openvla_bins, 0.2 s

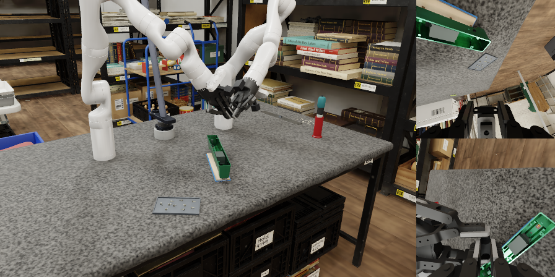R 68 -97 1239, 54 64 54, -51 77 -40, 11. L 92 -94 1262, -48 79 -39, 66 3 -75, 33. Camera 628, 1 -93 -37

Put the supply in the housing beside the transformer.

128 128 128 128 128 128 0 128 128 128 128 129 128 143
